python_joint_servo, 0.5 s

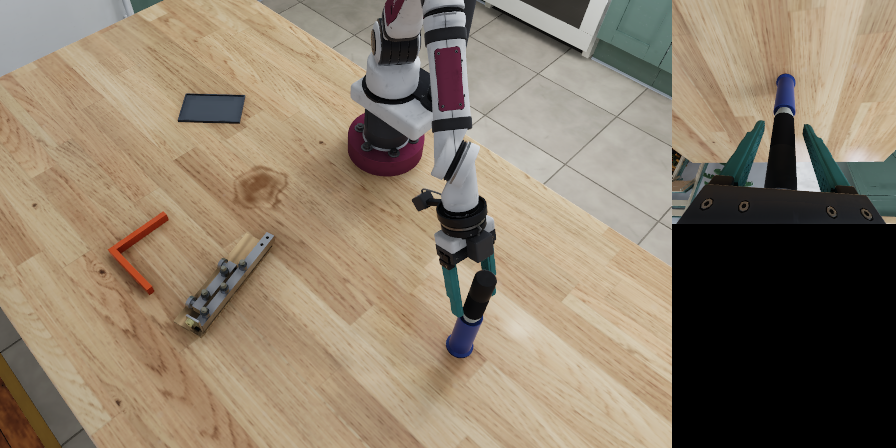R joints -53 27 103 14 34 -53, 255 414 160, 7 40 -91, -98 18 0, 56. Camera 710 585 940, -41 -43 -80, -72 69 0
arm.servo_j([-0.925, 0.479, 1.805, 0.237, 0.600, -0.919])
arm.gripper.move(0.056)

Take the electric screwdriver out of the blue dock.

arm.servo_j([-0.934, 0.519, 1.768, 0.236, 0.593, -0.906])
